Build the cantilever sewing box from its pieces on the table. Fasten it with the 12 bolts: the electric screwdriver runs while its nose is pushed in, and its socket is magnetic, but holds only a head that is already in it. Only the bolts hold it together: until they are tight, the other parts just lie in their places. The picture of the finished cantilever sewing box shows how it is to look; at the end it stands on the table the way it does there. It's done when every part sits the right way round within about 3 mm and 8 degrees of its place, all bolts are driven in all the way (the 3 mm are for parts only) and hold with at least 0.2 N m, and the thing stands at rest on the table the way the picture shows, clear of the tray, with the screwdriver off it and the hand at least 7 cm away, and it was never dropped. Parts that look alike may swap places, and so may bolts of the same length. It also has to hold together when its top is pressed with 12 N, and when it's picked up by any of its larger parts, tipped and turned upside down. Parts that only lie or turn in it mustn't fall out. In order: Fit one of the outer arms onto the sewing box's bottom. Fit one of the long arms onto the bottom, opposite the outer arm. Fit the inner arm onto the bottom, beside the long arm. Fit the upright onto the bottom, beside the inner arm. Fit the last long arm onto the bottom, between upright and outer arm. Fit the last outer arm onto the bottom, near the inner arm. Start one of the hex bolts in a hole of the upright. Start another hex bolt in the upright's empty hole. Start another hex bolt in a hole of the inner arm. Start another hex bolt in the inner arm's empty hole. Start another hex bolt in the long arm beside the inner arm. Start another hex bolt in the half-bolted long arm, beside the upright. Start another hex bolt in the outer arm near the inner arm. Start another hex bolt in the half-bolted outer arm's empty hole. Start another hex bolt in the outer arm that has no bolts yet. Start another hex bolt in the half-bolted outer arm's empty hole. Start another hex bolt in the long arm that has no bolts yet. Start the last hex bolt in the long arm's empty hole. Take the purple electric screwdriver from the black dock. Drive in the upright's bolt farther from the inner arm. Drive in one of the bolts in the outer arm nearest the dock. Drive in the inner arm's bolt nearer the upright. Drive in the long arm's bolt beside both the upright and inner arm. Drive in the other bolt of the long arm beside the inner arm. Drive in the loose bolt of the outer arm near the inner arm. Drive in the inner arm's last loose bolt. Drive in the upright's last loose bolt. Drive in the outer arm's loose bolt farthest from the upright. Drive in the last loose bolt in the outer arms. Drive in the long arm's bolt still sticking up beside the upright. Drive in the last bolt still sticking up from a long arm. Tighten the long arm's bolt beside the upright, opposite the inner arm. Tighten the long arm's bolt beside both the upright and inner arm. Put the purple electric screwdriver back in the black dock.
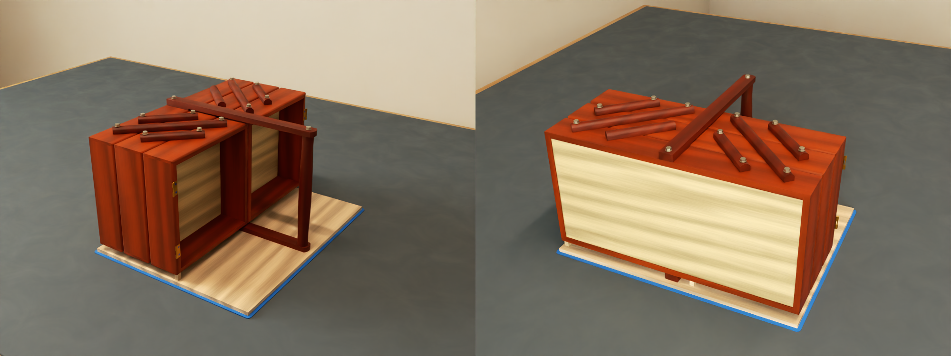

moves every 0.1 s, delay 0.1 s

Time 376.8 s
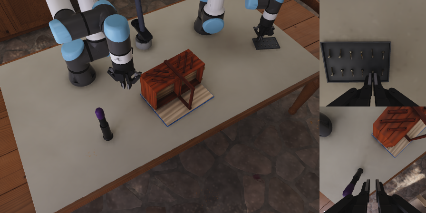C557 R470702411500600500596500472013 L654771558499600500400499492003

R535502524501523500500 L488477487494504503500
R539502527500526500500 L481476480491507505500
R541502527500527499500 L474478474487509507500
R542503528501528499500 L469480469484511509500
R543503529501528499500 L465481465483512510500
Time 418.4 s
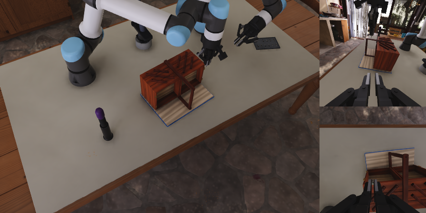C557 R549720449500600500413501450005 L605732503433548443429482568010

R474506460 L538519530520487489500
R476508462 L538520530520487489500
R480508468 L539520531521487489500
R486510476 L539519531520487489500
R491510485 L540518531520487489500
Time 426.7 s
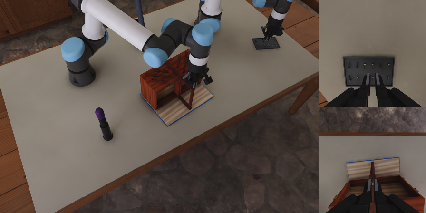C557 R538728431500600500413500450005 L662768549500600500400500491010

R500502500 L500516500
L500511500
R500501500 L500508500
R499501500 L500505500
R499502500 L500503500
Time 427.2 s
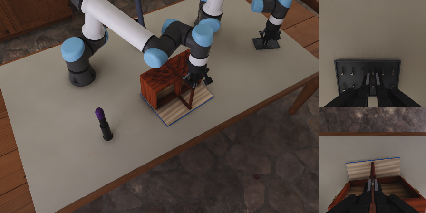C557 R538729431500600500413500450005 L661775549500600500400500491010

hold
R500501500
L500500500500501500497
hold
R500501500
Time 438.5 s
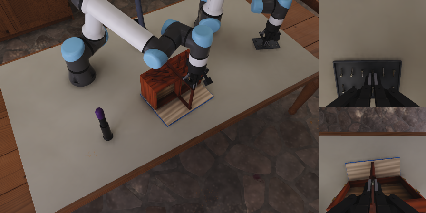C557 R538730431500600500414500449005 L661775549500600500400500492003

R500502500500477500500
R500503500499465500500
R500503500499457500500
R500503500499454500500
R500503500500454500500
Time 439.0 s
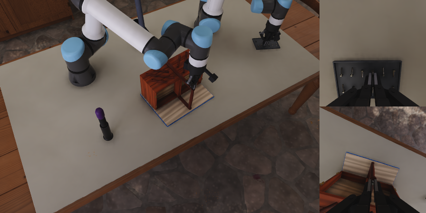C557 R538731431500600500455500411005 L661775549500600500400500492003

R500502500500454500500
R500503501500454500500
R501503501499454500500
R501503501499454500500
R500503500500454500500
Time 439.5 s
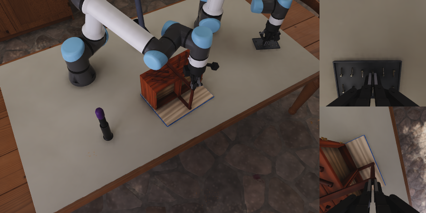C557 R538731431500600500547500412005 L661775549500600500400500492003

R499502500500455500500
R499502500499454500500
R499502500499453500500
R500502500500453501500
R500502500500454501500
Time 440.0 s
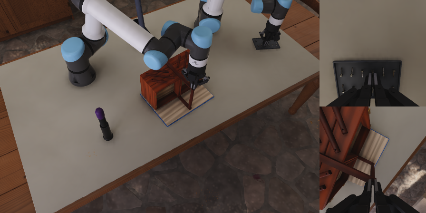C557 R538731431500600500596500471005 L661775549500600500400500492003

R500502500499455500500
R500502500499455499500
R500502500500453500500
R500502500500461500500
R500502500500479500500
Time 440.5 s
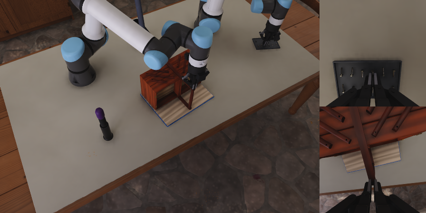C557 R538731431499600500585500553005 L661775549500600500400500492003

R500502500500502500500
R500502500500525500500
R500502500500541500500
R500502500500547500500
R500502500501548500500
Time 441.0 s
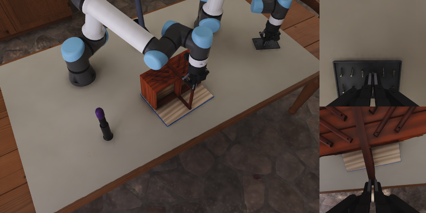C557 R538731431500600500599500515005 L661775549500600500400500492003

R500502500501547500500
R500502500501547500500
R500502500500548500500
R500502500500549501500
R500502500501548501500
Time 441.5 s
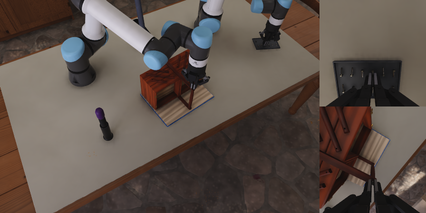C557 R538731431500600500581500442005 L661775549500600500400500492003

R500502500501548500500
R499502500500548500500
R499502500500548500500
R499502500501548500500
R500502500501548500500
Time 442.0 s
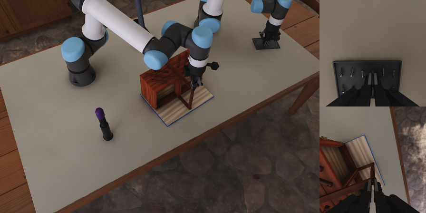C557 R538731431500600500507500400005 L661775549500600500400500492003

R500502500501548501500
R500502500501549501500
R500502500501548500500
R499502500500548500500
R500502500500548500500
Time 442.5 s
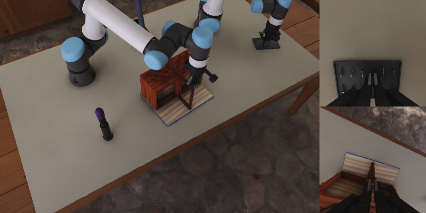C557 R538731431500600500428500431005 L661775549500600500400500492003

R500502500501548500500
R500502500501547500500
R500502500500548500500
R500502500500548500500
R500502500501548500500
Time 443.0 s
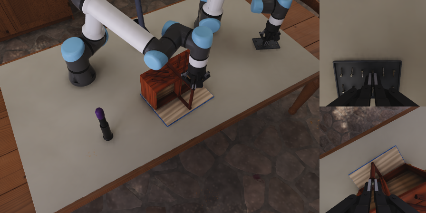C557 R538731431500600499401500511005 L661775549500600500400500492003

R500502500501549500500
R500502500500549500500
R499502500500548500500
R499502500501547500500
R500502500501548500500
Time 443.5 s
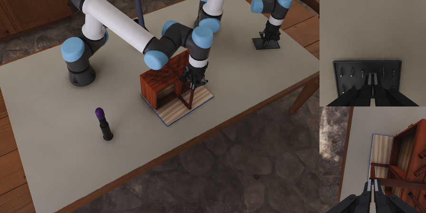C557 R538731431500600500445500584005 L661775549500600500400500492003

R500502500500549500500
R500502500500548500500
R500502500501544500500
R500502500501535500500
R500502500500524500500
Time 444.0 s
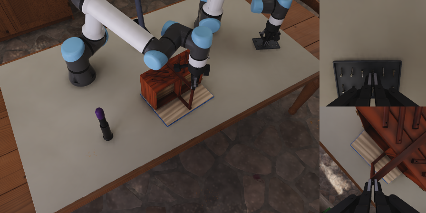C557 R538731431500600500530500595005 L661775549500600500400500492003

R500501500500513501500
R500500500
R500499500500501500500
hold
hold
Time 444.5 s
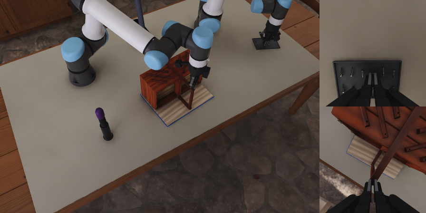C557 R538731431500600500540500592005 L661775549500600500400500492003

R500499500
hold
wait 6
R500501500500500500514
R500502500500500500505
hold
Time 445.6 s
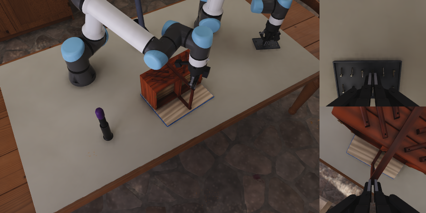C557 R538731431500600500541500591010 L661775549500600500400500492003

hold
hold
hold
hold
R500500500500496500500
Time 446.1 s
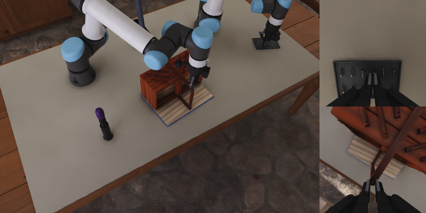C557 R538731431500600500541500591011 L661775549500600500400500492003

R500500500500491500500
R500500500500478500500
R500500499499465500500
R500500499499457500500
R500500500500455500500
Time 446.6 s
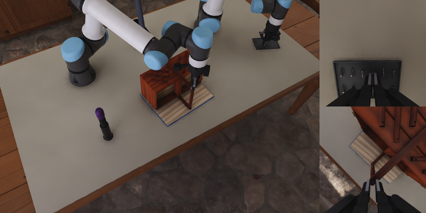C557 R538731431500600500501500600011 L661775549500600500400500492003

R500500500500455500500
R500500500500454500500
R500500500500455500500
R500500500499455500500
R500500500499454500500
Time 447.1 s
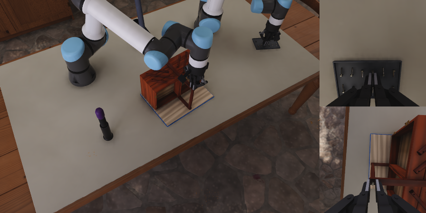C557 R538731431500600500425500567011 L661775549500600500400500492003

R500500500500454500500
R500500500500457500500
R500500500500462500503
R500500500500474500500
R500500500500488500485
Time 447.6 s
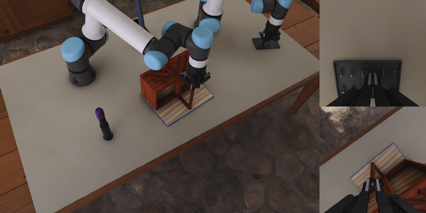C557 R538731431500600500400500495014 L661775549500600500400500492003

hold
hold
hold
hold
hold
hold
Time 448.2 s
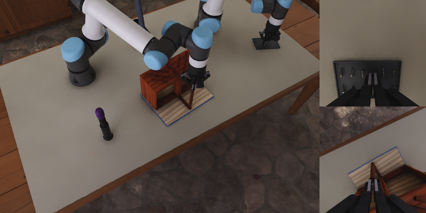C557 R538731431500600500401500490005 L661775549500600500400500492003

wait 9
R500501500
R500501500500501500500
R500501500500509500500
R500502500500519500500
R500502500500531500500
R500502500500541500500
R500502500501546500500
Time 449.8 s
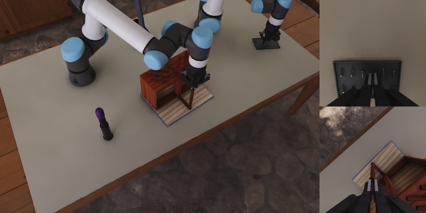C557 R538731431500600500405500532005 L661775549500600500400500492003

R500502500501547500500
R500502500500546500500
R500502500500547500500
R500502500501547500500
R500502500501547500500
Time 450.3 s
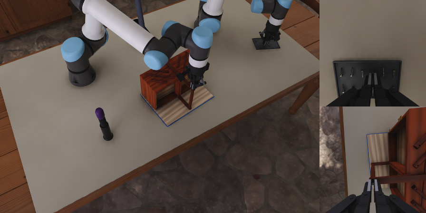C557 R538731431500600500464500593005 L661775549500600500400500492003

R500502500500547500500
R500502500500546500500
R500502500500538500500
R500502500500528500500
R500501500500517500500
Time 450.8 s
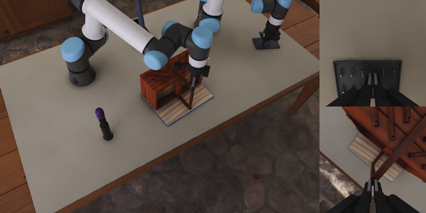C557 R538731431500600500536500593005 L661775549500600500400500492003

R500500499
R500499499
hold
hold
R500498500
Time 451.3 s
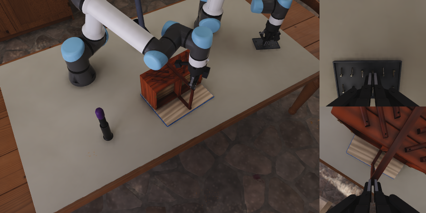C557 R538731431500600500541500591005 L661775549500600500400500492003

hold
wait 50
R500499500500500500514
R500499500500500500507
hold
hold
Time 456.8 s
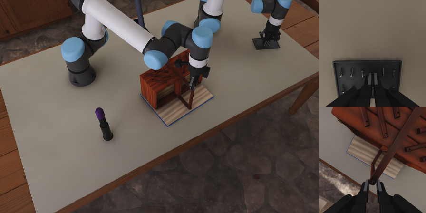C557 R538731431500600500541500591012 L661775549500600500400500492003

R500500500
R500498500 L500497500
R499496500 L499494500
R500492501500499500500 L498489499
R502489502500497500500 L497484497499501501500
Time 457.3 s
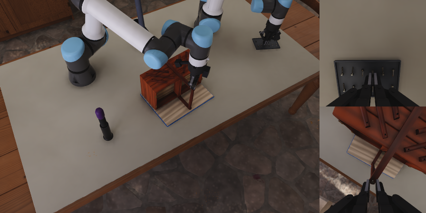C557 R537730431500600500541500591013 L661774549500600500400500492003

R504485507500490500500 L492479493496502502500
R507484512500483500500 L485477488493504504500
R512485519500474500500 L477477481490507506500
R517488524500466500500 L469478475487510508500
R519489528500460500500 L464479472484511509500
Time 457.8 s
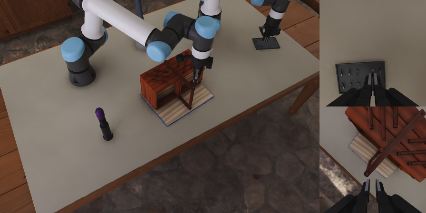C557 R543721439500600500502500600013 L651761541491599486400491503003

R520491529500456500500 L462480470482512509500
R521492530500455500500 L461481469482512510500
R521491530500455500500 L460480468482512511500
R521491531500455500500 L460480468481513511500
R522492530500455500500 L461481469481513510500
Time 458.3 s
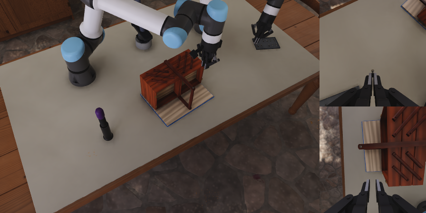C557 R554716456499600500426500568013 L630750524469586460407480530003

R522492531500455500500 L461481469482512510500
R521492531500454499500 L460480469482512511500
R521491531500455499500 L460480469481512511500
R520492530500456500500 L460480469481513511500
R518495527500461500500 L460480470481513510500
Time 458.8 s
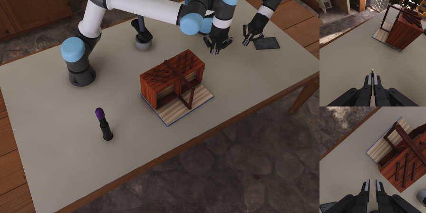C557 R565712471500600499400500498013 L610741509447566446418479554003

R515499523501467500500 L460480470481512511500
R511502516501476500500 L460480470481512511500
R508504510500484500500 L461480470482512510500
R504505505500492500500 L462480470482512510500
R501504502 L463481471482512510500
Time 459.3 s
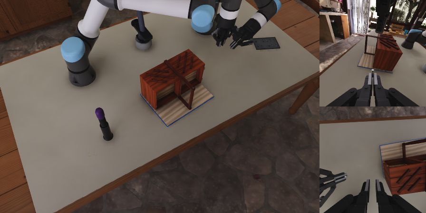C557 R571712480499600500413499451013 L588730493425537445437488577003

R500502500500500499500 L469485476485510509500
L475488480487508508500
L482492486491506506500
L489496491494503504500
L495498496
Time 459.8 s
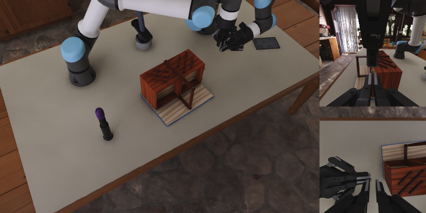C557 R571713480500600500413500451013 L574723482414515451451499587003

hold
hold
hold
hold
hold
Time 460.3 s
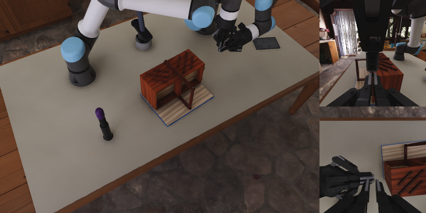C557 R571713480500600500413500451013 L573723481414513451451499587003

L500500500
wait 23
R500501500
R499503500
R499505499
R499505499
R499504500
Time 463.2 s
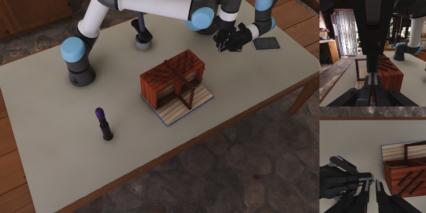C557 R571715480500600500413500451013 L573723481414513451451499587003

R499503500
R500503500
hold
hold
R500501500
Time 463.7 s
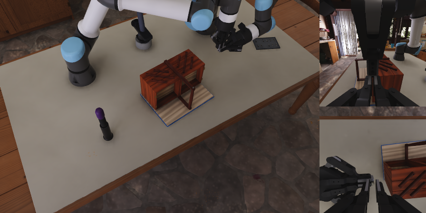C557 R571716480500600500413500451013 L573723481414513451451499587003

hold
R500500500500500500487
hold
hold
L500500500500501500495
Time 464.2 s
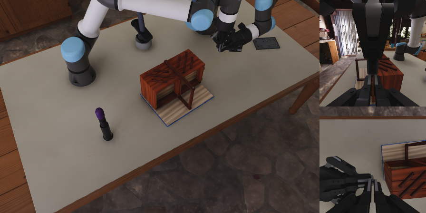C557 R571716480500600500413500451005 L573723481414513451451500587004

L500500500500500500500
hold
hold
hold
hold
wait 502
